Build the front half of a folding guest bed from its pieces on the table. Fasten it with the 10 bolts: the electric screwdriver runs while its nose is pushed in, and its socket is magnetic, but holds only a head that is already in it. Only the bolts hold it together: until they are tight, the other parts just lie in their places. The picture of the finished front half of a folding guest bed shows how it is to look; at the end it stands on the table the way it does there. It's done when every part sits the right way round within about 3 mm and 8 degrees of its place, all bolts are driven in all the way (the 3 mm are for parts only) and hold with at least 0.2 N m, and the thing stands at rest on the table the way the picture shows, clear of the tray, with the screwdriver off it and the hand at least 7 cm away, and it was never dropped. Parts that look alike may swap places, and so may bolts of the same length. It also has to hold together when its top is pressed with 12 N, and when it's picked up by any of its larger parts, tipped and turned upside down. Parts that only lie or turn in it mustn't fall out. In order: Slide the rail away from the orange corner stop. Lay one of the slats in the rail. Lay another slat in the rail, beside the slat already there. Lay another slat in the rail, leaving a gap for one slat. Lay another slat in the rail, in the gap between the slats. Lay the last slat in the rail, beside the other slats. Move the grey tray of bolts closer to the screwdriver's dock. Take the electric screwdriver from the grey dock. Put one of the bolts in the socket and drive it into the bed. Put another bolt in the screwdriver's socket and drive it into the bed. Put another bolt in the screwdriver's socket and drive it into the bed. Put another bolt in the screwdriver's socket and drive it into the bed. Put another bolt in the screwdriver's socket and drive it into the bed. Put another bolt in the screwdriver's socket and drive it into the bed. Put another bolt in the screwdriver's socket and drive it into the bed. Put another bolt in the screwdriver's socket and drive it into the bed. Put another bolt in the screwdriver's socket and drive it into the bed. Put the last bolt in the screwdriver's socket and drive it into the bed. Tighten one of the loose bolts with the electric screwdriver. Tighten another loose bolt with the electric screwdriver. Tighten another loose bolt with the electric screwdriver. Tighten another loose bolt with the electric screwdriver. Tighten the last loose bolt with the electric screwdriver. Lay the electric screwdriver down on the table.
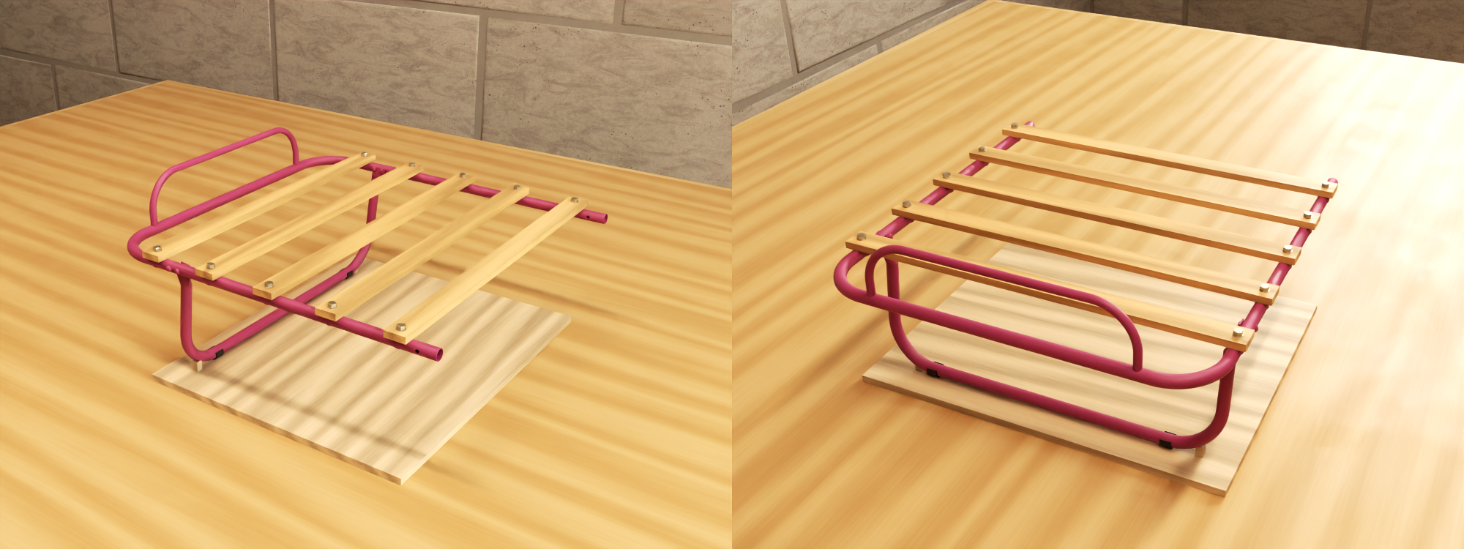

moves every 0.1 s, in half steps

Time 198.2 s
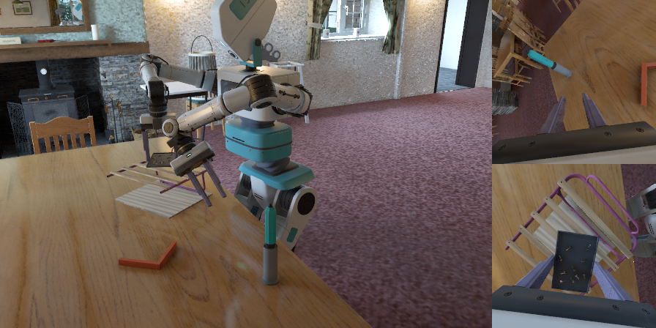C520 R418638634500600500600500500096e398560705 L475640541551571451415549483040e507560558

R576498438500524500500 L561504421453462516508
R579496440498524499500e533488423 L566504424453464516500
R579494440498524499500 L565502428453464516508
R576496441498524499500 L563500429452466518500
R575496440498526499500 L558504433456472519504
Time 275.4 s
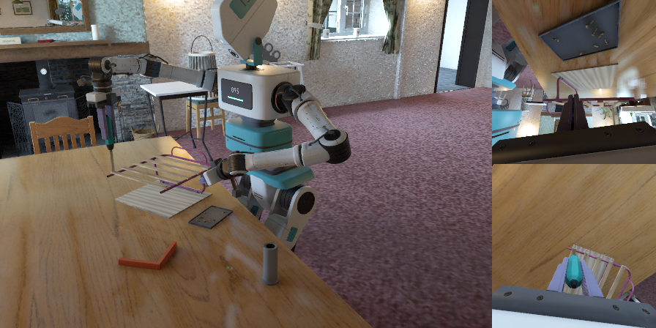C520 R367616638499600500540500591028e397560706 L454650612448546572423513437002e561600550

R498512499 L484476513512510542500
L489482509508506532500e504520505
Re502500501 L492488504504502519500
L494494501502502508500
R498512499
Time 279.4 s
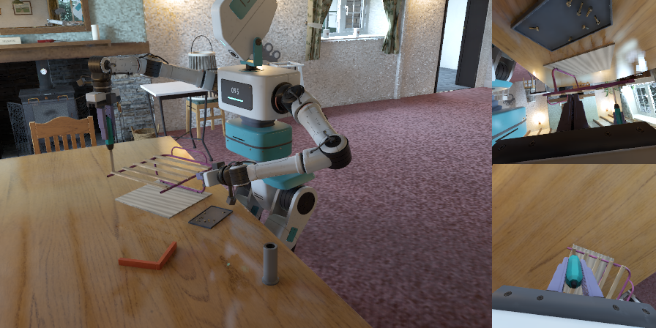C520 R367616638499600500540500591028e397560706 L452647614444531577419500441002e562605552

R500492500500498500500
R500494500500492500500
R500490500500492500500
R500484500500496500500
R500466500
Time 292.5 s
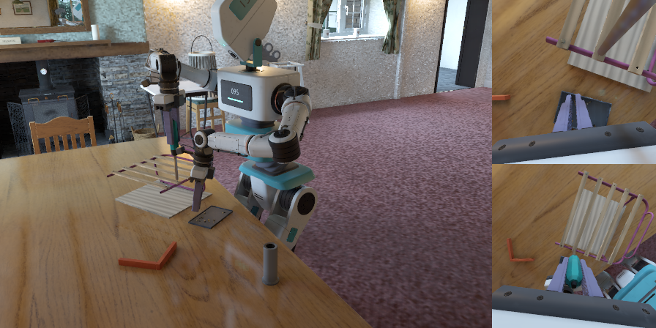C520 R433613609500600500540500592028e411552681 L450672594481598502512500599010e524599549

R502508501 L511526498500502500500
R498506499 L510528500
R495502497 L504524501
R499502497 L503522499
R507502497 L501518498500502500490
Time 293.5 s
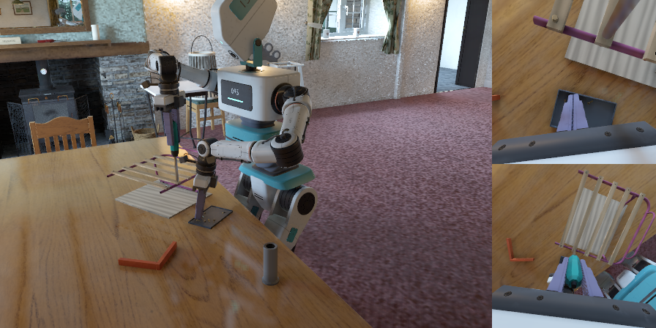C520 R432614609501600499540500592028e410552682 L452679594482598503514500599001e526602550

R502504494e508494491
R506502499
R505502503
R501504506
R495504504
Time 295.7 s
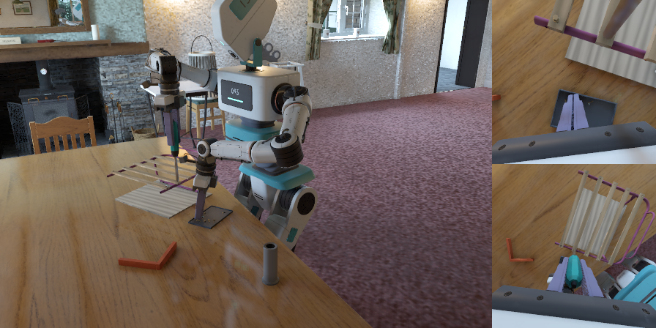C520 R433614609500600500540500592028e411552681 L452679594482598502514500599002e526602550

R500512500
R500512500
hold
hold
hold
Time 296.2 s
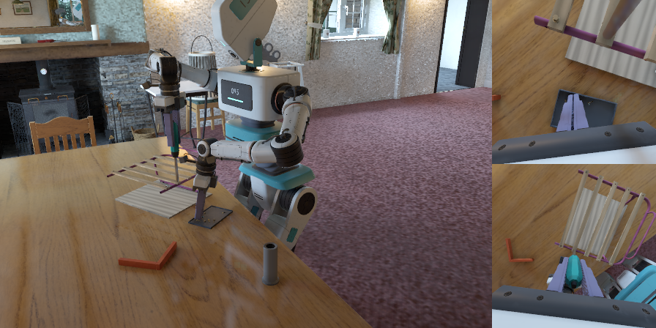C520 R433615609500600500540500592028e411552681 L452679594482598502514500599002e526602550

hold
R500508500
hold
hold
R500508500
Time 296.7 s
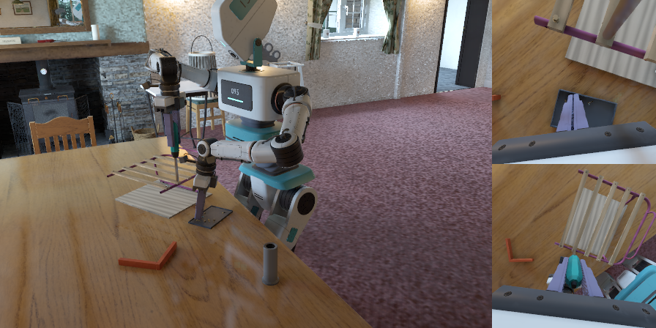C520 R433615609500600500540500592028e411552681 L452679594482598502514500599002e526602550

hold
R500502500
R498498499
hold
R500502500
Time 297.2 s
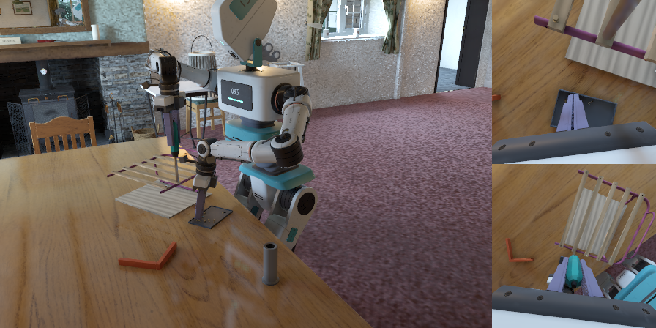C520 R433615609500600500540500592028e411552681 L452679594482598502514500599002e526602550

R500502500
hold
hold
L500496500
L500480500
R500500500 L497462501503494502500
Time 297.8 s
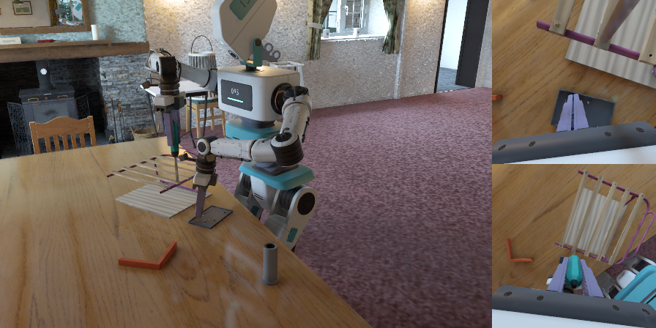C520 R433615609500600500540500592028e411552681 L452676594481598503513500599002e526601550

R499498502500494500500 L497454505512480503500
R499494502500490500500 L499458512523466506500
R500488500 L500468514532454507500e542492492
R501472498 L500478517537450506500
R503448499 L498482518538450504500
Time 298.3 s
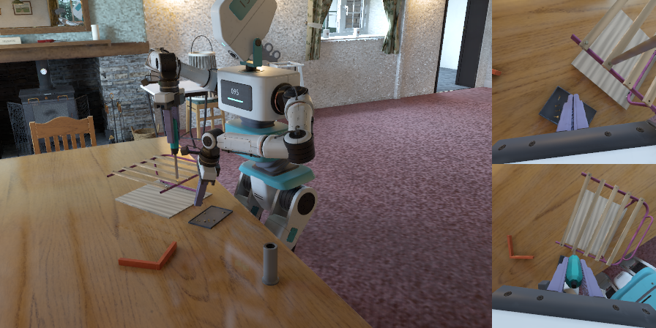C520 R433610609500600500536500593028e411551681 L452667598472594519476474593002e535599548

R512438503 L498484518539450503500
R543450512499504502500 L499484519542450499500
R570468521502506501500 L502484518543452498500
R578478524502506501500 L502482518542454495500
R569488520500506500500 L500480517543456493500
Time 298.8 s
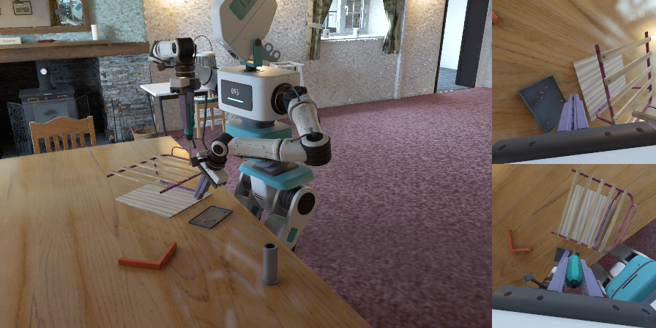C520 R448600613499600500540500592028e416544681 L451662603461583539438445556002e547601548

R540510513e506490499 L500480517546458490500
R515522503 L502480516547460488500
R502516501 L502480516548460487500
R500504500 L500480517549462485500
L500478517550466483500
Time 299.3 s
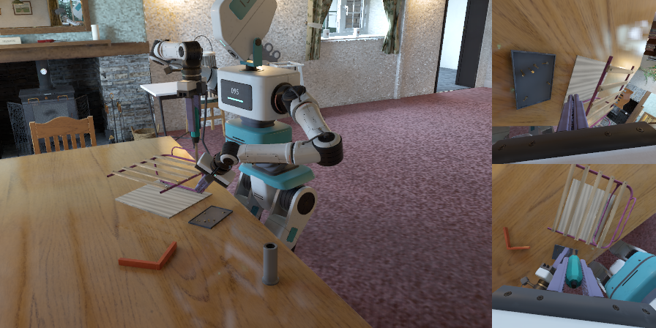C520 R451603614500600500541500591028e416543681 L451656607452567557419441500002e556602549

L500480514551468482500
L500480514551468479500
L500478517551470479500
L503480517552474477500
L502480516552478477500
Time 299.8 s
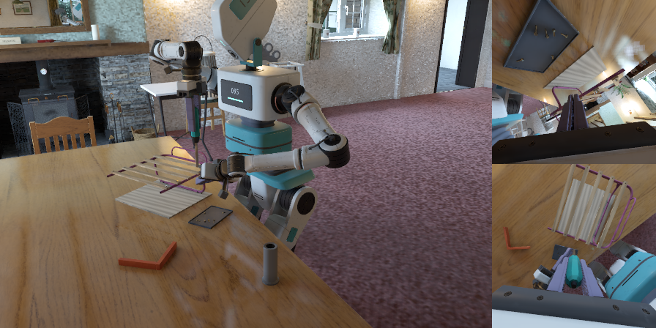C520 R451603614500600500541500591028e416543681 L452650611446545571416472454002e561604551

L502480516549482478500
L503482514541486479500
L502486508529490486500
L501492506518494491500
hold
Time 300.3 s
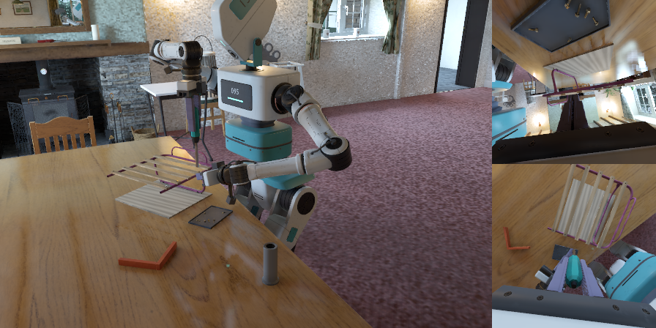C520 R451603614500600500541500591028e416543681 L452647614444532576419500441002e563606552

L500498500503500499500
L500500500
hold
hold
hold
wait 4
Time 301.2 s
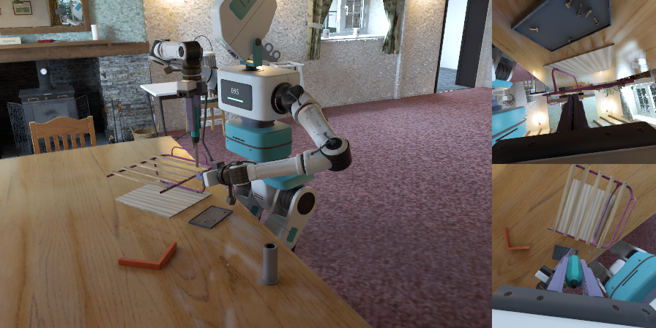C520 R451603614500600500541500591028e416543681 L452647614444531577419500441002e563607553

L500500500493500496500
L500500500487500491500
L500500500485500490500e491474489
L500500500487500491500
L500500500492500494500
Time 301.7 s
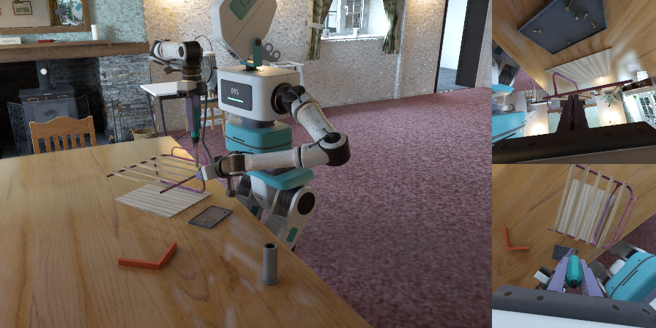C520 R451603614500600500541500591028e416543681 L452647614447543573419500441002e561602551

hold
hold
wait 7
R504504498
R508510496
R507512497
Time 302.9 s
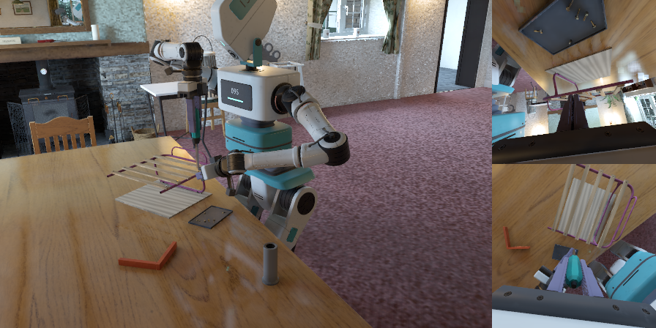C520 R452605614500600500541500591028e417544680 L452647614447544572419500441002e561602550

R503510499
R501508498
R501506498
hold
R500500500
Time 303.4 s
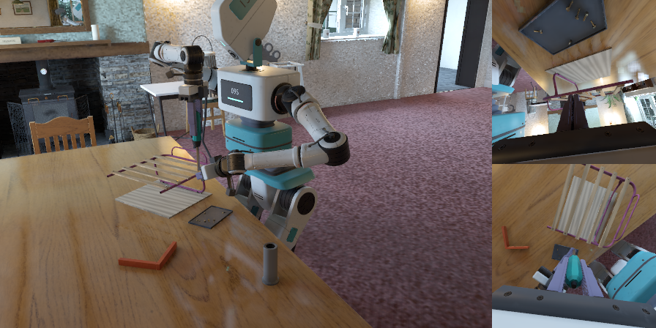C520 R452607613500600500541500591028e416545679 L452647614447544572419500441002e561602550

R499500502
R499502502
R500504500
R500506500
R500510500
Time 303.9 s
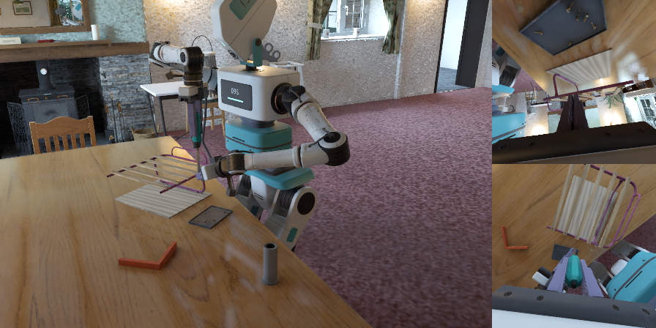C520 R452608613500600500541500591028e416545679 L452647614447544572419500441002e561602550

R500512500
R500512500
R500512500
hold
hold
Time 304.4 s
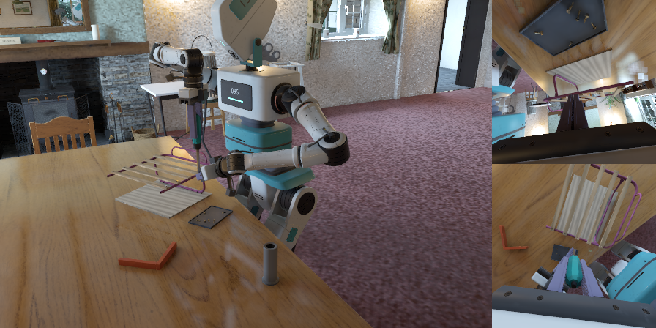C520 R452609613500600501540500591028e416546679 L452647614447545572419500441002e560602550

R502502501
R502494501
R501496498
R501500498
hold
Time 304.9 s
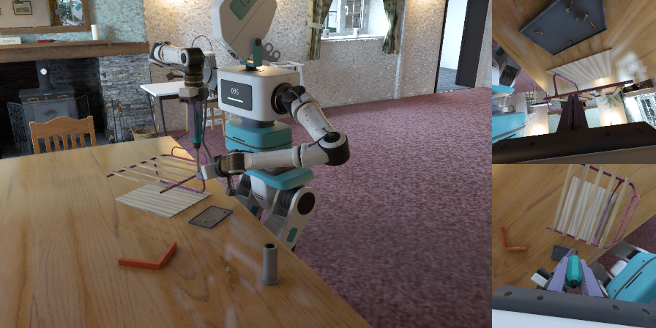C520 R452609614499600501541500591028e416545679 L452647614447544572419500441001e560602550

hold
hold
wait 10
L499498502500500500515
L499498502500500500510
hold
